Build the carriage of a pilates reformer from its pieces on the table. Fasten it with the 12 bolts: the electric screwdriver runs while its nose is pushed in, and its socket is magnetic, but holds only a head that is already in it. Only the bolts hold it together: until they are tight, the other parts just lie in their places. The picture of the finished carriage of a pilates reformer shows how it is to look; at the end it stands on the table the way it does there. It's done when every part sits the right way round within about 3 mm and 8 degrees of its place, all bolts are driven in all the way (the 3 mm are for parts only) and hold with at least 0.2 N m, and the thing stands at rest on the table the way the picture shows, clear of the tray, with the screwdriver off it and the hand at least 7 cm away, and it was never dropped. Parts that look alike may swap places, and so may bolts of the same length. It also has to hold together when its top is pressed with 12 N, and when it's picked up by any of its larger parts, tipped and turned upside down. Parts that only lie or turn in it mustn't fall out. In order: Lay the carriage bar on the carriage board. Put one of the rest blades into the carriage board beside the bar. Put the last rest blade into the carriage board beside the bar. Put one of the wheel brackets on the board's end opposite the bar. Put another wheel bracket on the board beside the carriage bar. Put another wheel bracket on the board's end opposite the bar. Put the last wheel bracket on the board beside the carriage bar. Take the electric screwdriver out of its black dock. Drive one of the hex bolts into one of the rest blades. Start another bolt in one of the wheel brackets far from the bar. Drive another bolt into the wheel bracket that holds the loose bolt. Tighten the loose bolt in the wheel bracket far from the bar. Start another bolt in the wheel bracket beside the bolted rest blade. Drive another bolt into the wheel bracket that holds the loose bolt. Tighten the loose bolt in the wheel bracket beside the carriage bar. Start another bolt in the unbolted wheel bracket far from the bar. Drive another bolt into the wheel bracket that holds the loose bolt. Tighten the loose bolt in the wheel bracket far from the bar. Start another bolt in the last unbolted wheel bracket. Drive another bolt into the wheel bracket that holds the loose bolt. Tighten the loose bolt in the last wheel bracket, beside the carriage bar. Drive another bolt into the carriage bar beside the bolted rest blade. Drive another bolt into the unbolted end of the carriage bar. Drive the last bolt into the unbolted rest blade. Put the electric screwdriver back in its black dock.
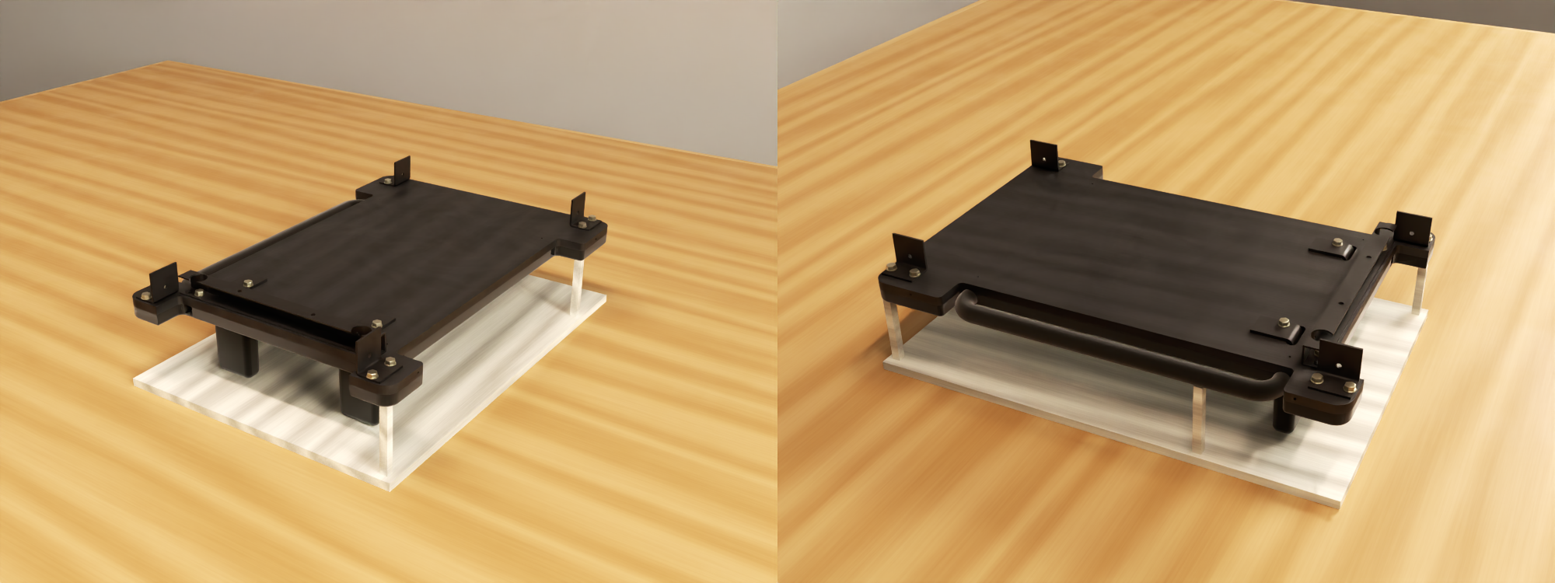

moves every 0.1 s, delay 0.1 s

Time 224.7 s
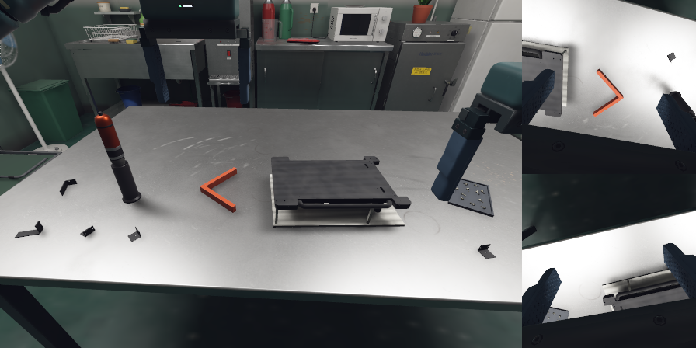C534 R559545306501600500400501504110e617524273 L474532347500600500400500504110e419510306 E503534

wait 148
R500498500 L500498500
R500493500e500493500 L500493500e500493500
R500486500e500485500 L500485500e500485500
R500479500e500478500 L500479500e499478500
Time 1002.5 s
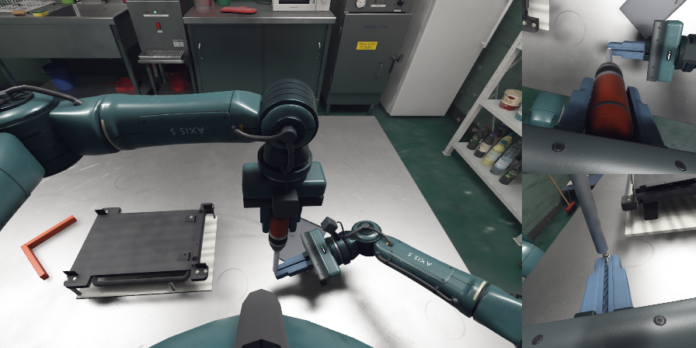C544 R502638315407525474473500596002e594597272 L502594314500600500600500504034e427545314 E500544

L500503500
hold
hold
R500498500
hold
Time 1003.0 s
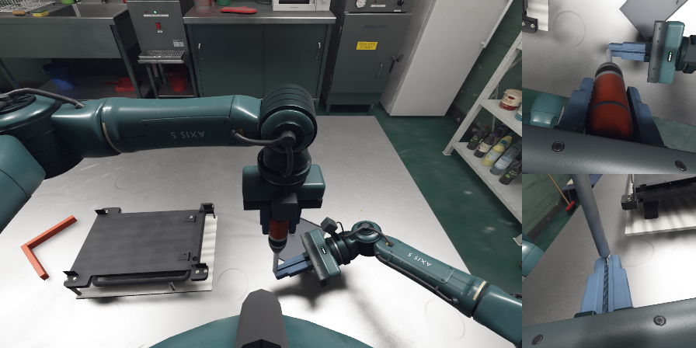C544 R502638315407526474473500596002e594597272 L502595314500600500600500504034e427546314 E500544

hold
R500499500
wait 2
L500500500
L500499501
hold
L501499501
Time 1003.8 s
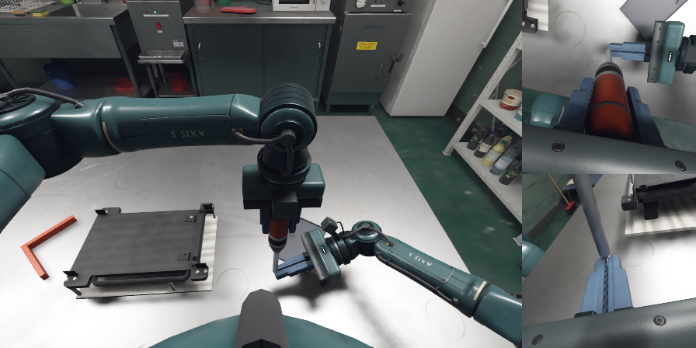C544 R502638315407525474473500596002e594597272 L502595314500600500600500504034e427546314 E500544

L501499501
hold
L500499501
hold
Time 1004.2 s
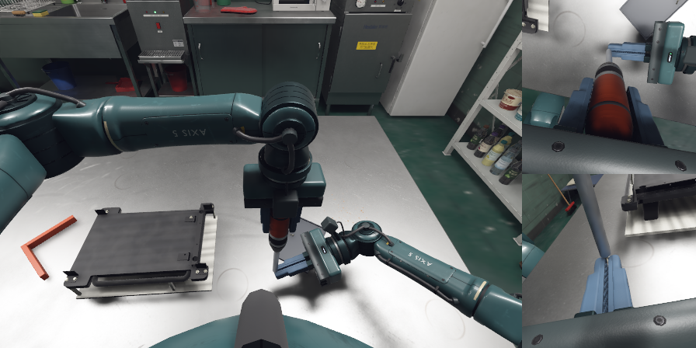C544 R502638315407525474473500596002e594597272 L502595314500600500600500504034e428546314 E500544

hold
hold
hold
L500499500
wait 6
L500500500
hold
L501500500
hold
L501500500
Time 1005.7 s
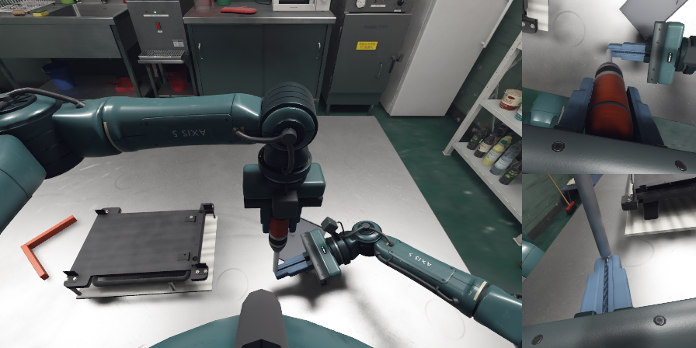C544 R502638315407525474473500596002e594597272 L503595314500600500600500504034e428546314 E500544

hold
L500500499
hold
L499500499
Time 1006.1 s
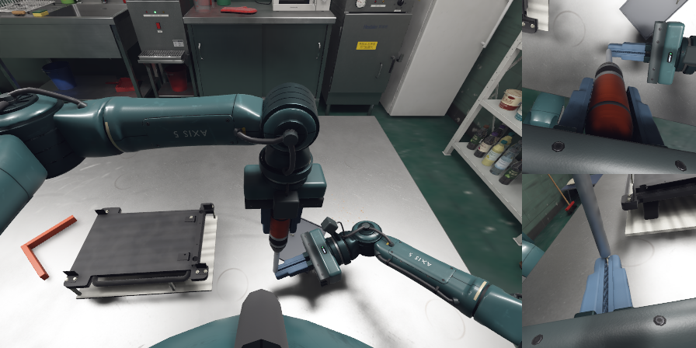C544 R502638315407525474473500596002e594597272 L503595314500600500600500505034e428546314 E500544

L499500500
L499499501
hold
L500500501
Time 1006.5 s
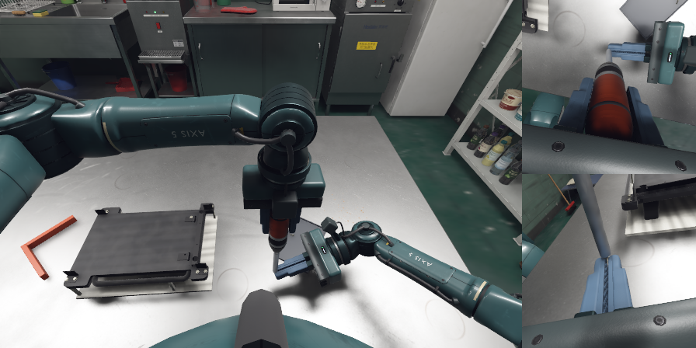C544 R502638315407525474473500596002e594597272 L502595314500600500600500504034e427546314 E500544

L501500501
L502500500
hold
L500499499
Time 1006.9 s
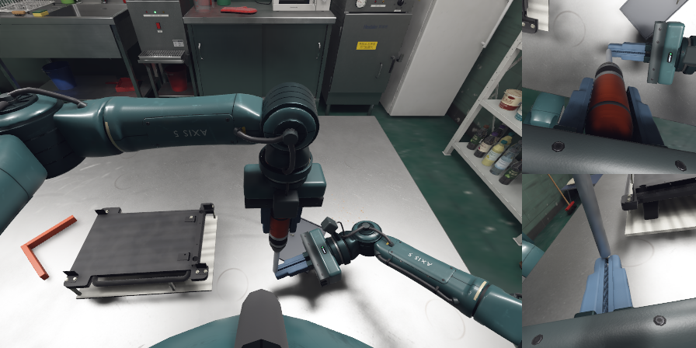C544 R502638315407525474473500596002e594597272 L503595314500600500600500504034e428546314 E500544

L499499499
hold
L499500500
hold
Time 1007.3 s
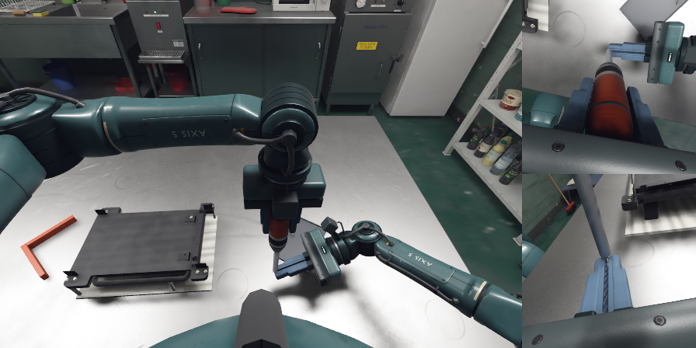C544 R502638315407525474473500596002e594597272 L502595314500600500600500505034e427546314 E500544

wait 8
L500500500
L501502500
L501503500
L500504500
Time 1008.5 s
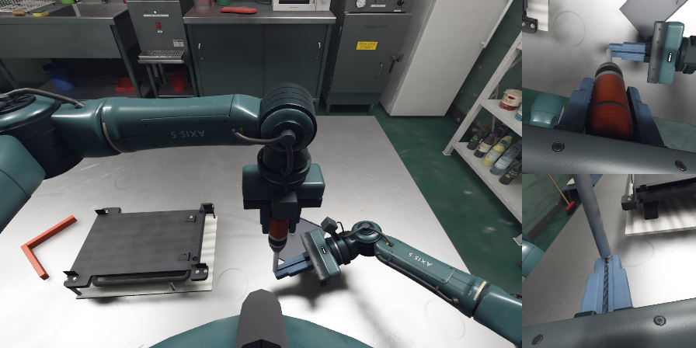C544 R502638315407526474473500596002e594597272 L502596314500600500600500504034e428546314 E500544

L499505500
R500497500500499503500 L499505499
R500496500499499505500
R499496500498500508500
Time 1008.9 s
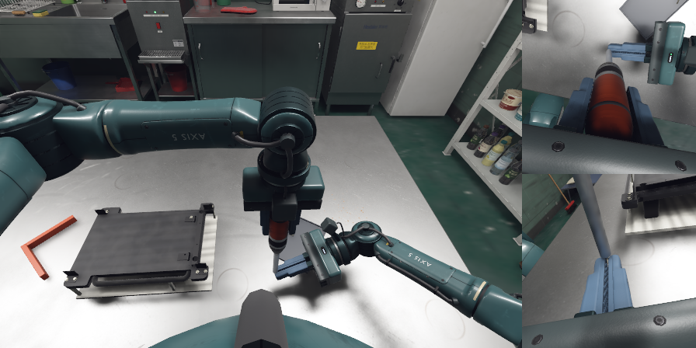C544 R502638315407524474473499596002e593598272 L502597314501600500600499505034e427546314 E500544

R499497500497500511500 L500503500
R499497500497500512500
R499497500497500512500
R499496500498500511507
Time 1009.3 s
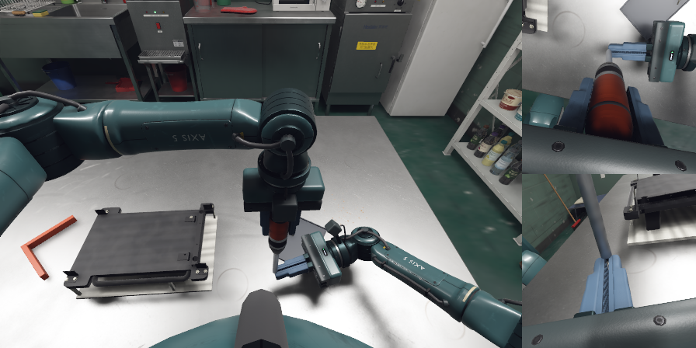C544 R502638315404510473473499596003e589602271 L502597314500600500600500505034e427546314 E500544

R499496500498500509500 L501503499500501500500
hold
R499498499 L500503500
hold
